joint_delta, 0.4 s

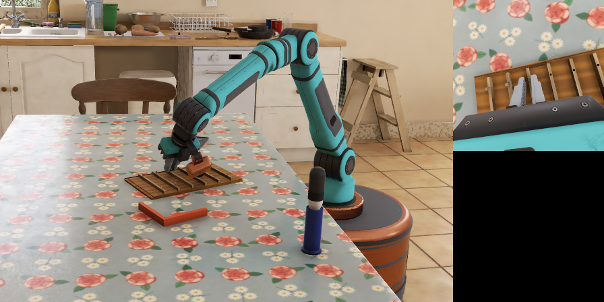R joints -9 30 80 -32 82 -65, 902 16 794, -8 -54 -84, -99 14 1, 12. Base. Camera 1953 1412 1395, -65 -70 -30, -74 67 3

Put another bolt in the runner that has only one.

R500498496500505497500 B500500500
